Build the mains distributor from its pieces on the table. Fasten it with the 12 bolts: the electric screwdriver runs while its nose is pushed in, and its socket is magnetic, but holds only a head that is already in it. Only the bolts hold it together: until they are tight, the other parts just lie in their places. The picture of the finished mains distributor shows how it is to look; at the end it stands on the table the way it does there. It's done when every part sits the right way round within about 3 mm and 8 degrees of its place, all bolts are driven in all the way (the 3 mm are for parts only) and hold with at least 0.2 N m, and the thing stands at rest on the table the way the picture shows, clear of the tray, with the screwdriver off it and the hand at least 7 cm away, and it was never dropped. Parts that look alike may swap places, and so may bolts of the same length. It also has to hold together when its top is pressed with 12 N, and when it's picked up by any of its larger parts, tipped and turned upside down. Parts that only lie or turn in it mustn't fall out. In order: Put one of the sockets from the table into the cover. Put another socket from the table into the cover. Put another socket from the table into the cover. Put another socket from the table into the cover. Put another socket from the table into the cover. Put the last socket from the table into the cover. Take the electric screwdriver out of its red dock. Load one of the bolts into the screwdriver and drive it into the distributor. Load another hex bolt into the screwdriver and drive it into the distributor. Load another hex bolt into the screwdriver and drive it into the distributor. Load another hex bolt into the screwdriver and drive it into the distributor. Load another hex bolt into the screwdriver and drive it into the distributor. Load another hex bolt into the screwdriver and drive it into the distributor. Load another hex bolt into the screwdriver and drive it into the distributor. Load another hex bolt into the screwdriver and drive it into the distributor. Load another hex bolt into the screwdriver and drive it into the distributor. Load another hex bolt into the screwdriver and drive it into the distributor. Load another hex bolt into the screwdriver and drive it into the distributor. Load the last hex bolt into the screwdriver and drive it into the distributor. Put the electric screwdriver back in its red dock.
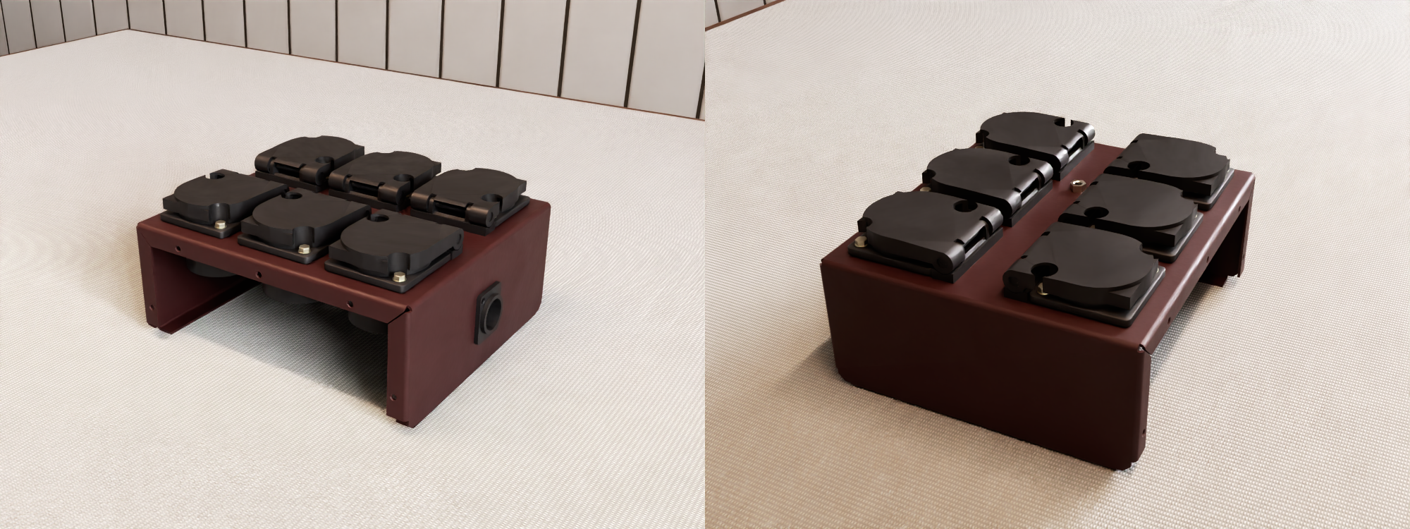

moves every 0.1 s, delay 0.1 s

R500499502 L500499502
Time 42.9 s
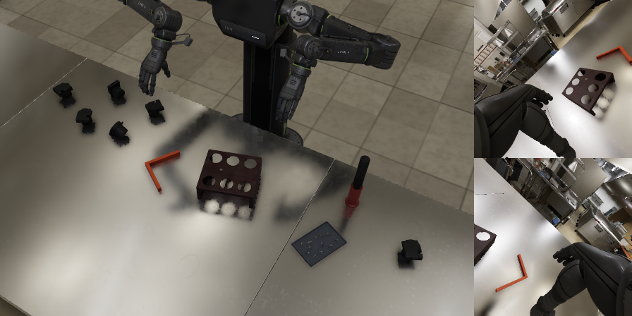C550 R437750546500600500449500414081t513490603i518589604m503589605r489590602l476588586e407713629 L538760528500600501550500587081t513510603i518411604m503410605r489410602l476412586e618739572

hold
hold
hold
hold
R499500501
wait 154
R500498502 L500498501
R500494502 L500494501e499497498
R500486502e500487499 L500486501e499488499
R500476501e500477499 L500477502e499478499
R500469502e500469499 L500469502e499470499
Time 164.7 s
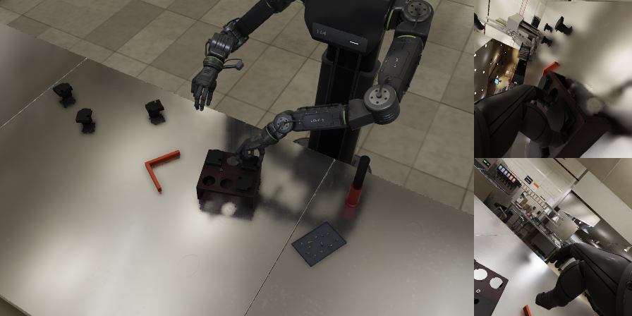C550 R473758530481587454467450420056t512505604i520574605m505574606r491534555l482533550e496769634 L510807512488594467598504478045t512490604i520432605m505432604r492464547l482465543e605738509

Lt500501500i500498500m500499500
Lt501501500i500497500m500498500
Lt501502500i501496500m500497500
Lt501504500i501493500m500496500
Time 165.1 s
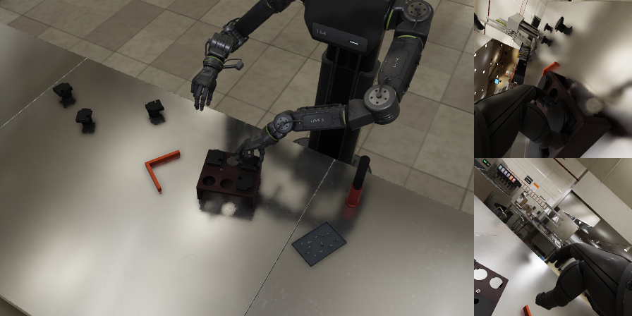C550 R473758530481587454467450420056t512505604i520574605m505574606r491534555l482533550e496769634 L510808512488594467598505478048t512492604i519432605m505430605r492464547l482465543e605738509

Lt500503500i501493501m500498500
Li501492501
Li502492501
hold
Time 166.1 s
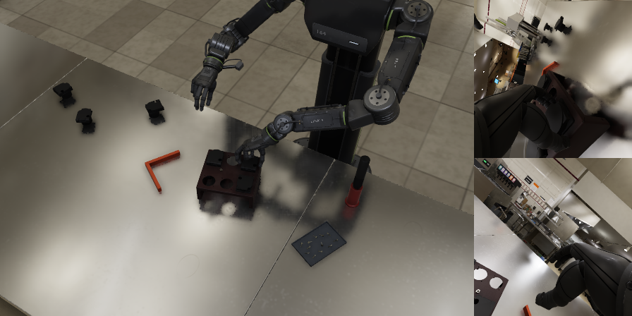C550 R473758530481587454467450420056t512505604i520574605m505574606r491534555l482533550e496769634 L510808512489594467598504479058t512496604i520423605m505427605r492464547l482465543e606739509

hold
Li500502500
Li500502500
Lt501499500i500502500
Li500503500
hold
Li500503501
Li500503501
Lt502499500i501504501
hold
hold
Lt501498500i500504500
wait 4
Li500504500
hold
Lt501498501
Li500505500
hold
hold
hold
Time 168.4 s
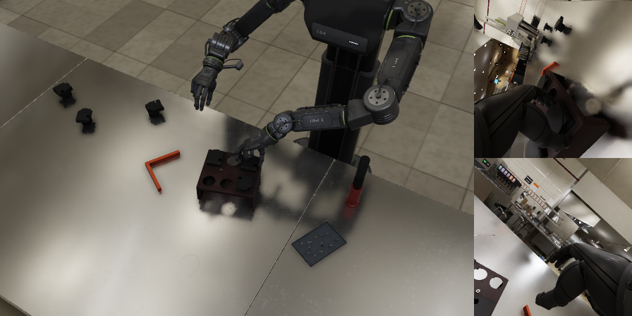C550 R473758530481587454467450420056t512505604i520574605m505574606r491534555l482533550e496769634 L510808512489594467598504479057t512496605i520426605m505427605r492464547l482465543e605738509

Lt501500500i501504500m500500501r500502504l500501504
Lt501496500i500504500m500502500r500502508l500502507
Lt501491500i500506500m500505500r500501505l500501504
Lr500499499l500499499
Lt501495500i500504500m500501500r500500498l501499498
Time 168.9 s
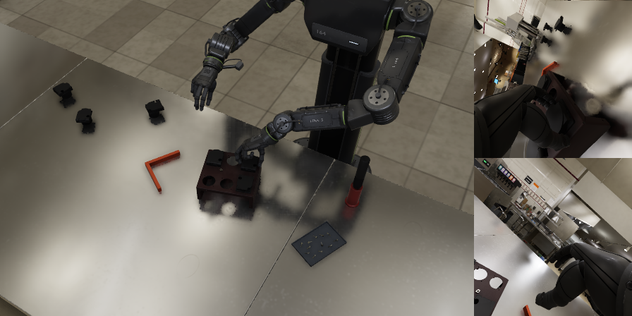C550 R473758530481587454467450420056t512505604i520574605m505574606r491534555l482533550e496769634 L510808512489594467598504479052t512493605i520426605m505431605r492466553l482467548e605738509

Lt501498500m500499500r500500498l501499498
Lt501500500i500503500m500498500l500500499
Lt501501500
Lt501501500i500502500m500498500r500500501l500501501
Lt501502500r500500502
Ll500500502
Lr500500502l500500502
Lt501502500
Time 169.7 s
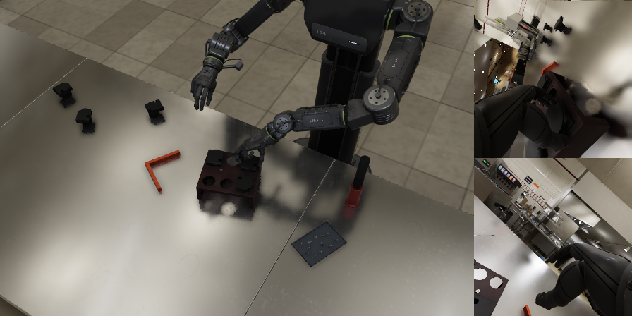C550 R473758530481587454467450420056t512505604i520574605m505574606r491534555l482533550e496769634 L510808512489594467598504479055t512494604i519426605m505428605r492466552l482467548e605738509

hold
Lr500500501
Li501501500m500499500l500500501
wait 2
Lt501500500r500500501
hold
L502497499
L502489499i500503500m500502500
L503477499501498501500t501501500m500501500
L504465497502494502500i500502500m500500501
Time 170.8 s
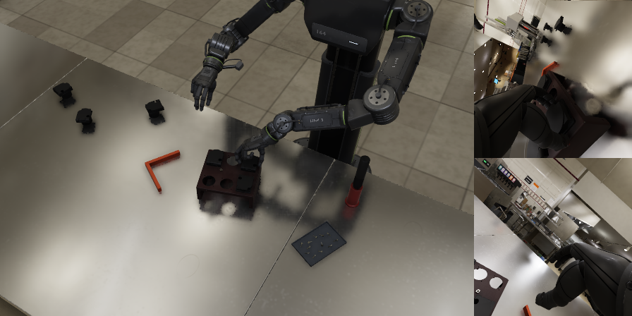C550 R473758530481587454467450420056t512505604i520574605m505574606r491534555l482533550e496769634 L510807512489594467598504479055t512494604i520426605m505428605r492466555l482467549e605738509

L505463495503488504500t500503500i500497500m500496500
L506472492503483505500m500496500r500501501l500500501e511498494
L507484491504479506500t500503500i500496500m500496500
L508492489504477507500t500503500i500497500m500497500
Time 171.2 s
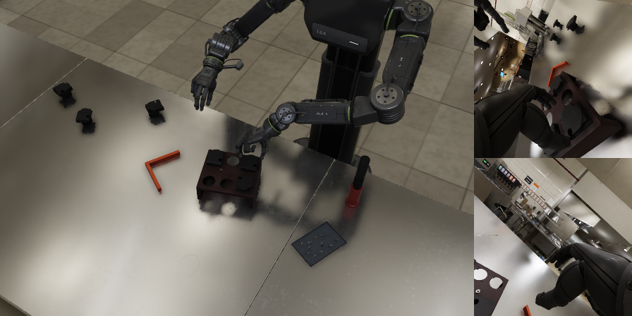C550 R473758530481587454467450420056t512505604i520574605m505574606r491534555l482533550e496769634 L511797511489594468599508490058t512496604i520425605m505425605r492466555l482467550e609735506

L507495489505477508500t500503500i500496500m500496500
L507496488504477508500
L508496488504477507500t500503500i500497500m500497500
L508497489504477507500
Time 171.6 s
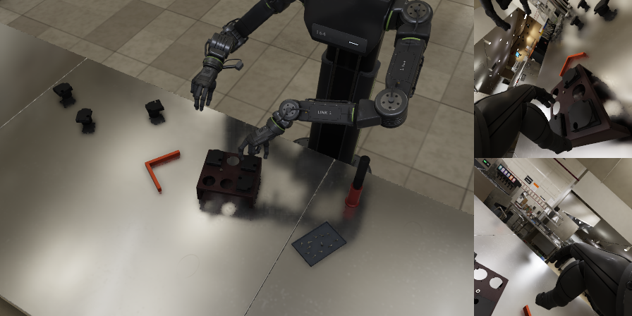C550 R473758530481587454467450420056t512505604i520574605m505574606r491534555l482533550e496769634 L513795507490595471597515516066t512500604i520421605m505421605r492467556l482467550e612740506

L508497489504477507500t500503500i500498500m500497500e502512506
L507497489504477507500m500498500
L507496489505476507500t500503500i500497500m500497500
L508497489505476506500
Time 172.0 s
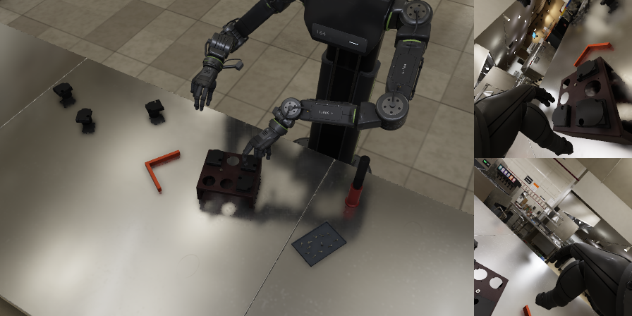C550 R473758530481587454467450420056t512505604i520574605m505574606r491534555l482533550e496769634 L516794503490596473588521542072t512503604i520419605m505418605r492467556l482467550e614744508

L509496487505476506500t500502500i500498500m500498500
L510496486505477505500
L510496485505477505500t500501500i500499500m500498500
L510496484506476504500e494503504
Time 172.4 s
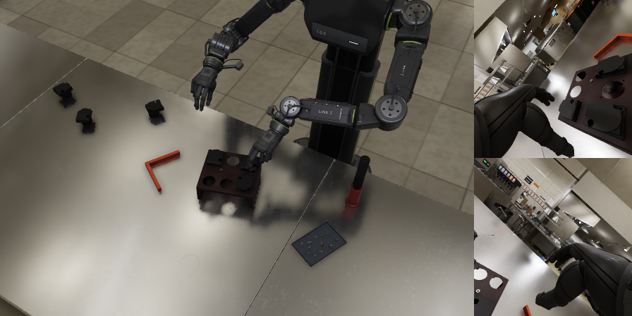C550 R473758530481587454467450420056t512505604i520574605m505574606r491534555l482533550e496768634 L518793499491597476571523566077t512506604i520416605m505416605r492467556l482467550e614748510

L510497483506476503500t500501500i500498500
L511496482507476502500m500499500
L511497482507477501500t501501500m500499500e489481494
L512497481508477500500e485460485
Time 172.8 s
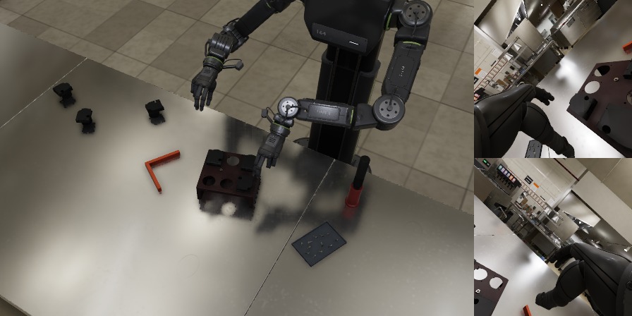C550 R473758530481587454467450420056t512505604i520574605m505574606r491534555l482533550e496769634 L521792494493598481550520584080t512507604i520414605m505414605r492467556l482467550e612749512

L513496479508477499500t500501500m500499500e483448482
L514494477508476499500e483450486
L514493477509477498500e484458492
L513494478509479498500e486468496
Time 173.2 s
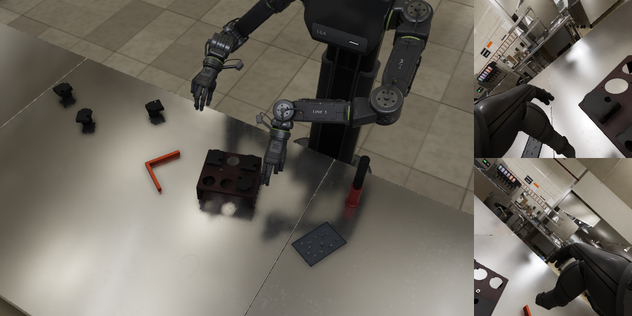C550 R473758530481587454467450420056t512505604i520574605m505574606r491534555l482533550e496769634 L525791487497599489525512596081t513508604i520413605m505413605r492467556l482467550e607736507

L512495480508482498500e489477499
L510496484506486498500
L507496489504491499500e494491501
L505498494503495499500
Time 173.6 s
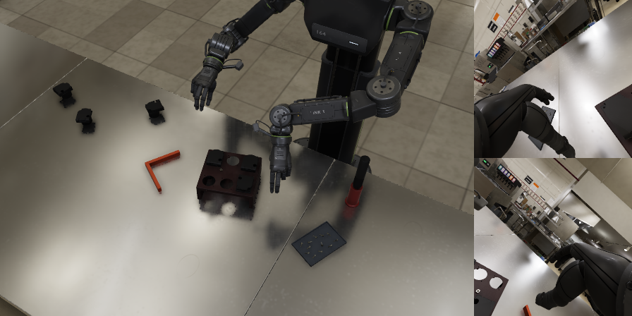C550 R473758530481587454467450420056t512505604i520574605m505574606r491534555l482533550e496769634 L529790480500600498504502600081t513508604i520413605m505413605r492467556l482467550e604727506

hold
hold
hold
L501499501
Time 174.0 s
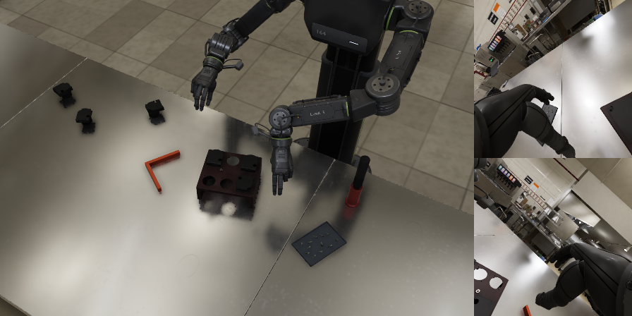C550 R473758530481587454467450420056t512505604i520574605m505574606r491534555l482533550e496768634 L529789479501600501499499600081t513508604i520413605m505413605r492467556l482467550e603726506

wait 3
B500497500
B500492500
B500486500
B500481500
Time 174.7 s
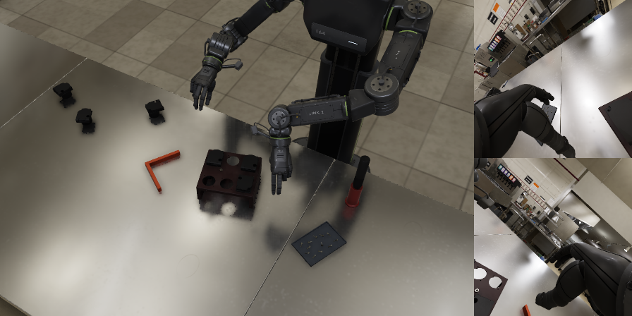C550 R472758531481587454467450420056t512505604i520574605m505574606r491534555l482533550e495768635 L528789480501600501499499600081t513508604i520413605m505413605r492467556l482467550e602726506

B500476500
B500472500
B500467500
B500463500
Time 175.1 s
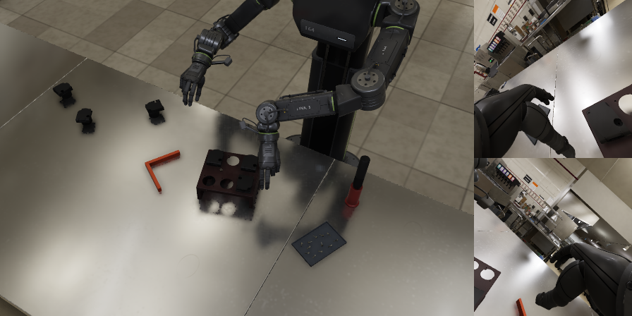C550 R463758536481587454467450420056t512505604i520574605m505574606r491534555l482533550e487768640 L519789485501600501499499600081t513508604i520413605m505413605r492467556l482467550e594726511

B500458500
B500454499
B500450499
B500447500
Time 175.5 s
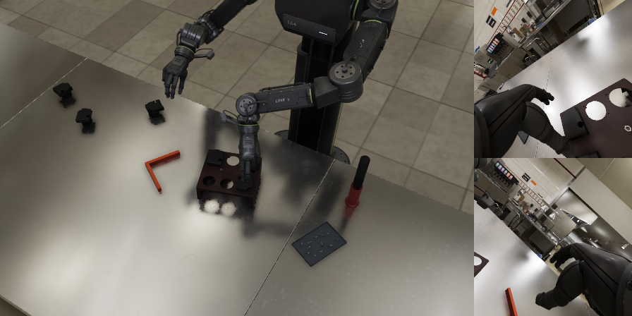C550 R447758545481587454467450420056t512505604i520574605m505574606r491534555l482533550e472768648 L503789494501600501499499600081t513508604i520413605m505413605r492467556l482467550e579726520

B500444500
B500441500
B499438500
B499436500
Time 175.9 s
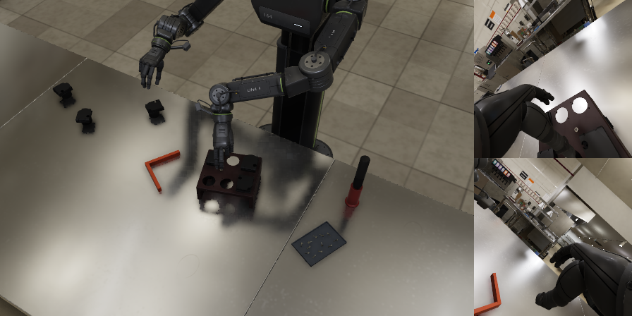C550 R426758557481587454467450420056t512505604i520574605m505574606r491534555l482533550e452768660 L482789506501600501499499600081t513508604i520413605m505413605r492467556l482467550e559726531

B500434499
B500432499
B500430500
B500430500
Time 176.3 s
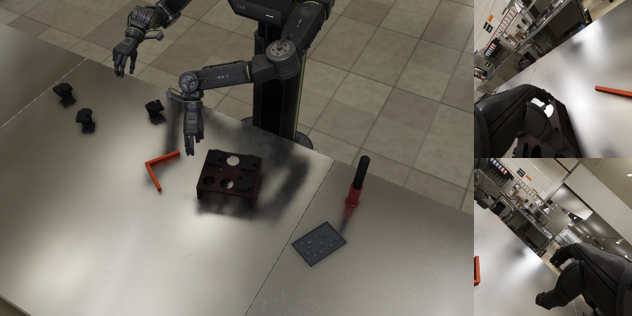C550 R402758572481587454467450420056t512505604i520574605m505574606r491534555l482533550e429768674 L458789520501600501499499600081t513508604i520413605m505413605r492467556l482467550e535726545

B500429499
B500429499
B500429500
B500430500
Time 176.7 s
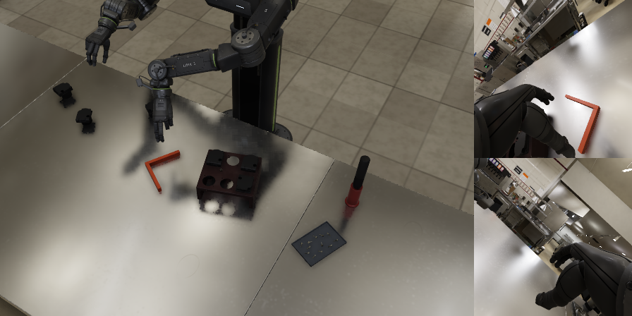C550 R376758587481587454467450420056t512505604i520574605m505574606r491534555l482533550e403768689 L432789535501600501500499600081t513508604i520413605m505413605r492467556l482467550e509726560

B500431500
B500433500
B499434499
B499436499
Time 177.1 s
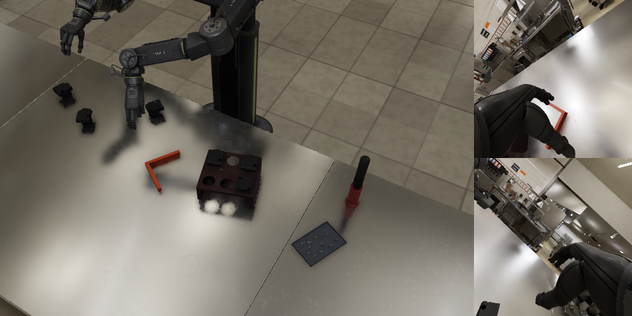C550 R351758601481587454466450420056t512505604i520574605m505574606r491534555l482533550e378769703 L407789550501600501500499600081t513508604i520413605m505413605r492467556l482467550e484726575

B500438500
B500441500
B500444500
B500447500
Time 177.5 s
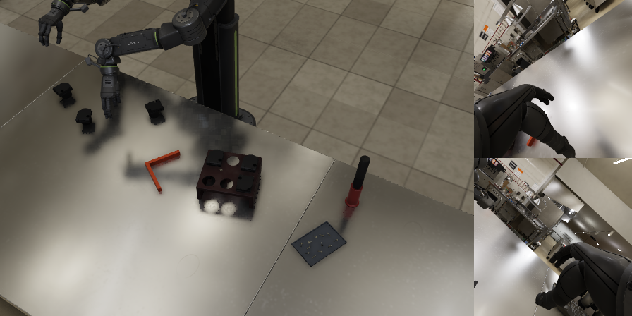C550 R329759615481587454466450420056t512505604i520574605m505574606r491534555l482533550e356769717 L385789563501600501500499600081t513508604i520413605m505413605r492467556l482467550e462726588

B500451500
B500455499
B500459499
B500463500
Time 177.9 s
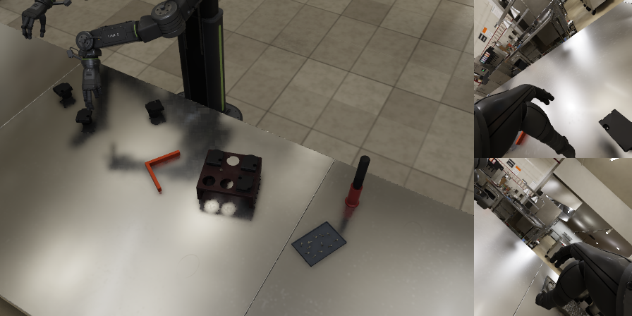C550 R312758625481587454466450420056t512505604i520574605m505574606r491534555l482533550e338769727 L368789573501600501500499600081t513508604i520413605m505413605r492467556l482467550e444726598

B500467500
B500472500
B500477500
B500482500
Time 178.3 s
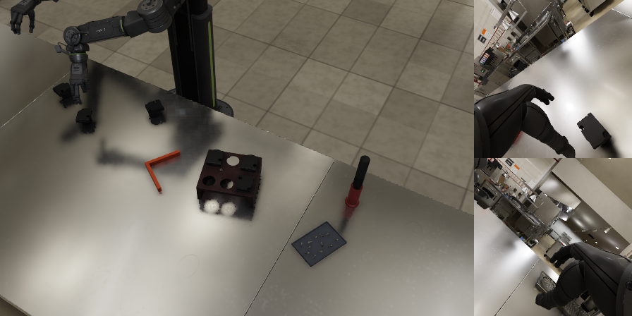C550 R301759631481587454466450420056t512505604i520574605m505574606r491534555l482533550e326769734 L356789580501600501500499600081t513508604i520413605m505413605r492467556l482467550e432726605

B500487500
B500492500
hold
hold
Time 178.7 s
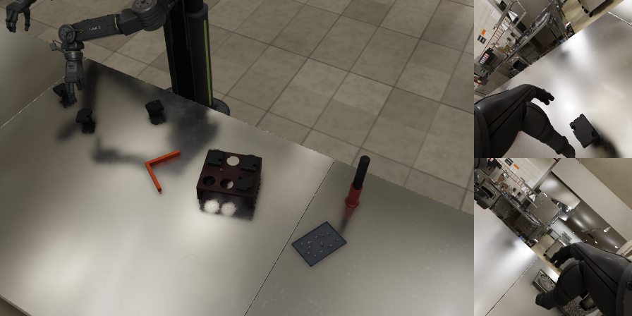C550 R296758634481587454466450420056t512505604i520574605m505574606r491534555l482533550e321769737 L352789582501600501500499600081t513508604i520413605m505413605r492467556l482467550e427726608

hold
hold
hold
hold
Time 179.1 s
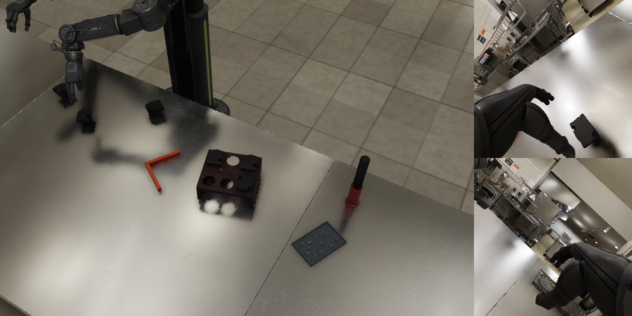C550 R297758634481587454466450420056t512505604i520574605m505574606r491534555l482533550e321769738 L353789582501600501500499600081t513508604i520413605m505413605r492467556l482467550e426726609

hold
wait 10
L501500500
L501507500e497500502
L501516499500500501500e494500503
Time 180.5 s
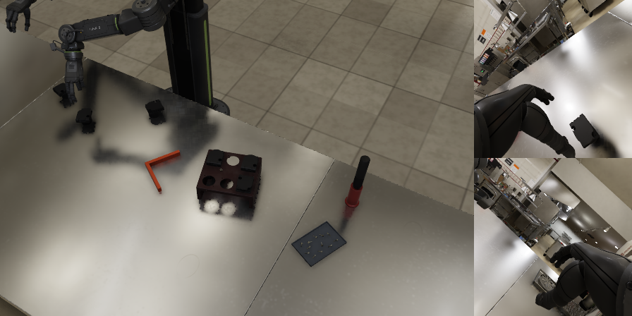C550 R297758634481587454466450420056t512505604i520574605m505574606r491534555l482533550e321768738 L352790582501600501500499600081t513508604i520413605m505413605r492467556l482467550e426726609

L501527499e490501506
L500533499500499501500
L501531499500499501500
L501525500e493512507
